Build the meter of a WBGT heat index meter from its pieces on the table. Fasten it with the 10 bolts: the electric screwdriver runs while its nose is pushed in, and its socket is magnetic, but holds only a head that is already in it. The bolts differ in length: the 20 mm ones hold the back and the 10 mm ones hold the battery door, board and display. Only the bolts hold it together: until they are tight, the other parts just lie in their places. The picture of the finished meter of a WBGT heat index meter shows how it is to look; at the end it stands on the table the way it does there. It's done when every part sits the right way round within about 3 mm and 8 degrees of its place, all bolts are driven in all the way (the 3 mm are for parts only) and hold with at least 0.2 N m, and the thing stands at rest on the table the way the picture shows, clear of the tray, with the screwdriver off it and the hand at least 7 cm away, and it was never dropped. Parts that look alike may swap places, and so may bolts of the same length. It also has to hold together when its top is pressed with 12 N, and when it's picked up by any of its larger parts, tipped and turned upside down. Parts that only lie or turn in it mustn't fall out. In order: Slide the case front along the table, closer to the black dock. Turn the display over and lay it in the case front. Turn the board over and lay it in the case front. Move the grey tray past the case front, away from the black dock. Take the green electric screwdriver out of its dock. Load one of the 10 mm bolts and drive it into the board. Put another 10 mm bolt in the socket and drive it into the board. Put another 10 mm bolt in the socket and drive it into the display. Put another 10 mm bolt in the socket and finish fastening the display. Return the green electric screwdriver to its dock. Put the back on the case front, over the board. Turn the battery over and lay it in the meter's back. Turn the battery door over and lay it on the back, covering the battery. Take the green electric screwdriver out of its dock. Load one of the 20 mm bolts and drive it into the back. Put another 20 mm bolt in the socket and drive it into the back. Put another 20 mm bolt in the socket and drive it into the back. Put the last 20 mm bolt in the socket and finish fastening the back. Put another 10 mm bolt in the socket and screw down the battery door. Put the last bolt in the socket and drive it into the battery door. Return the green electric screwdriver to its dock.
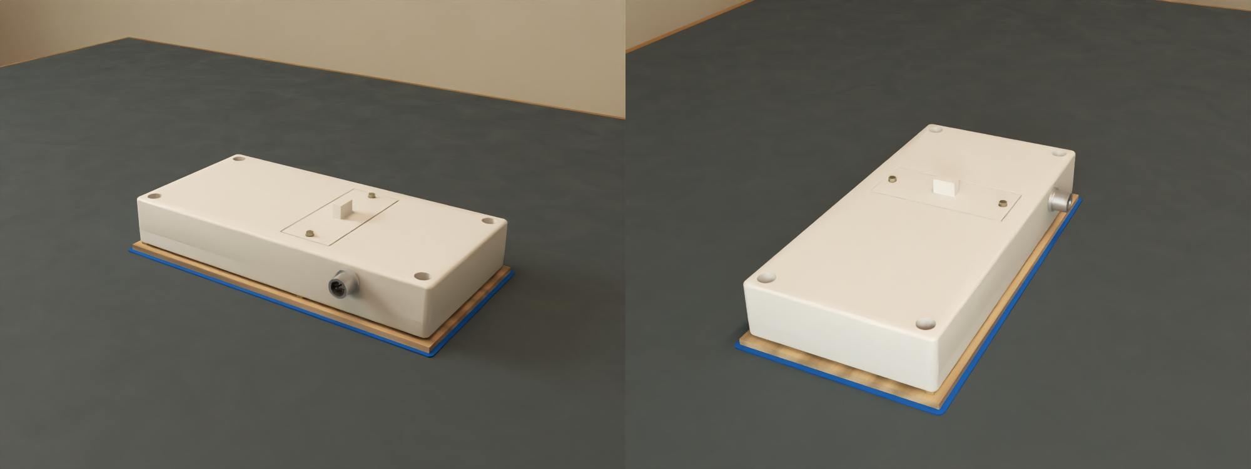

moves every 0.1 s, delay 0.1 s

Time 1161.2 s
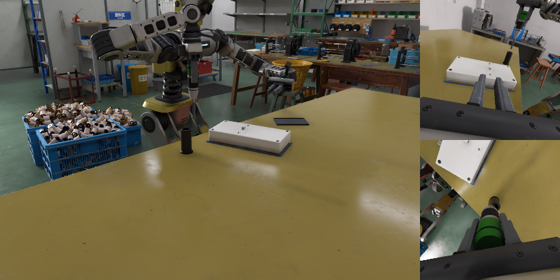C521 R481556544503600500525499403037e415525532 L563582609445517418417499555018e565571721

R481503488
R490504494500501501500
R496502498
hold
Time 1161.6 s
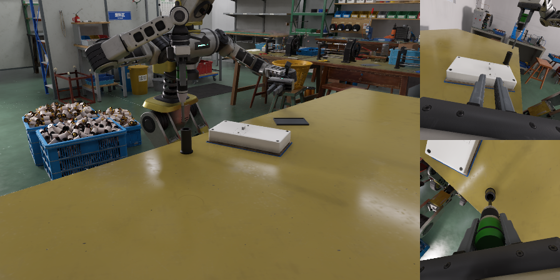C521 R474558539502600501522500402037e408534535 L563582609445517418417499555018e565571721

hold
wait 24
R502503500
R505509500
R506516501
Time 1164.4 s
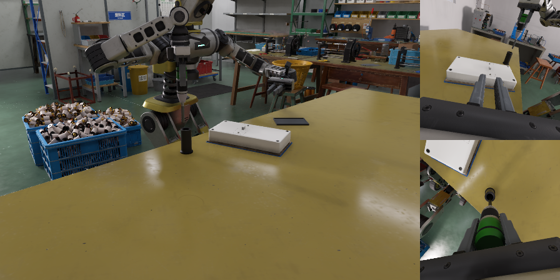C521 R474559539502600500521500402037e408534535 L563582609445517418417499555018e565571721

R504520501
R502521501
R501522501
R500524500
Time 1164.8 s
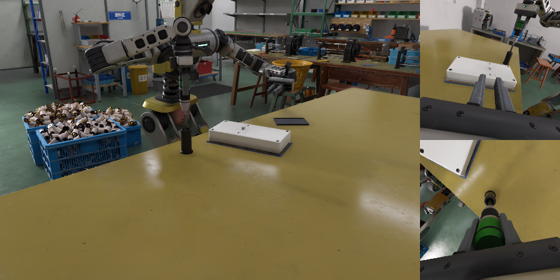C521 R476567539501600500522500402037e407536536 L563582609445517418417499555018e565571721

R500524500
R500522500
R500521500
R500517500
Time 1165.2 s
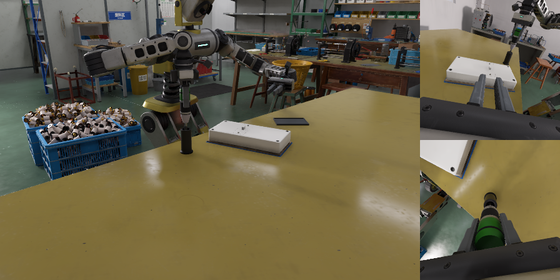C521 R476578539501600500522500402037e405539537 L563582609445517418417499555018e565571721

R500511500
R500506500
R500506500
R500504500
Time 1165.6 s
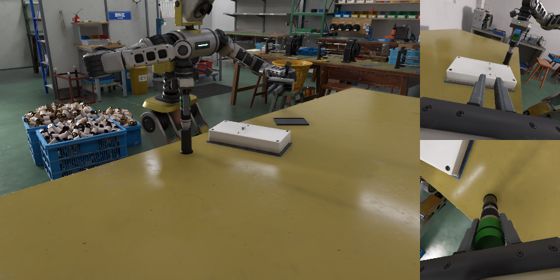C521 R476584539502600500522500402037e404541538 L563582609445517418417499555018e565571721

hold
hold
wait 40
R500499501499500500522
R500500501
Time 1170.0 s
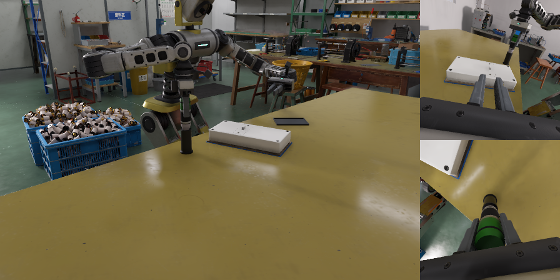C521 R476585539502600500522500402037e404541538 L563582609445517418417499555018e565571721

hold
hold
hold
R500494500
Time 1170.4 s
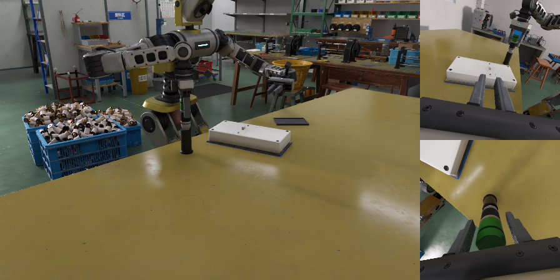C521 R476585539502600499522499402059e404541538 L563582609445517418417499555018e565571721

R500485500
R500477500
R500472500
R500469499
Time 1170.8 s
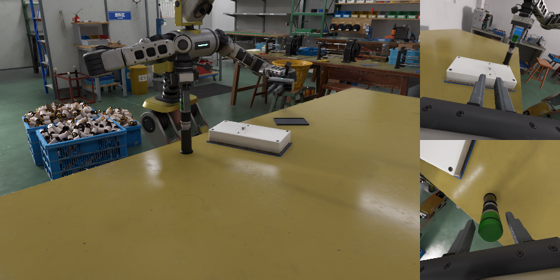C521 R476578539502600499521499402059e405540538 L563582609445517418417499555018e565571721

R500468499
R500473500
R500481500
R500489499
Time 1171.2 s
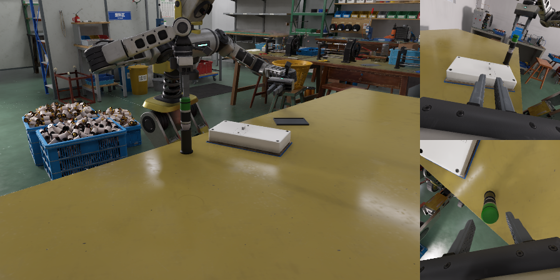C521 R476565539502600499522499402059e407536536 L563582609445517418417499555018e565571721

hold
R499499500
hold
hold
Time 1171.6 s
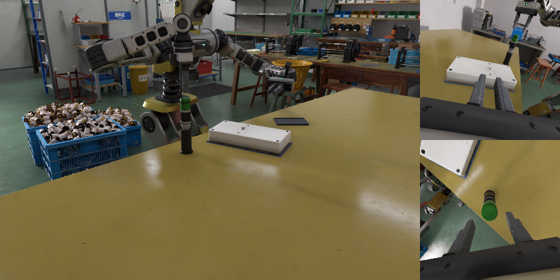C521 R476563539502600499522499402059e408535535 L563582609445517418417499555018e565571721

hold
hold
hold
hold
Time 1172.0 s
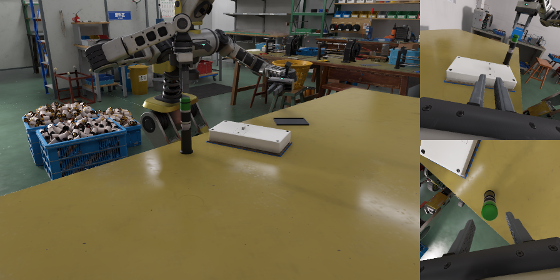C521 R476563539502600499522499402059e408535535 L563582609445517418417499555018e565571721

hold
hold
hold
hold
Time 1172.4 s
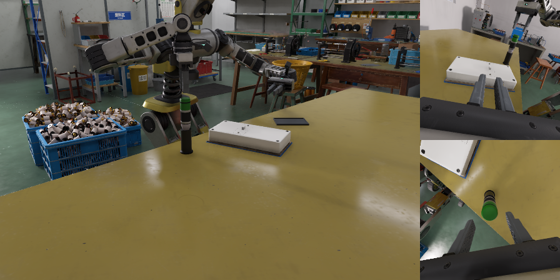C521 R476563539502600499522499402059e408535535 L563582609445517418417499555018e565571721

done
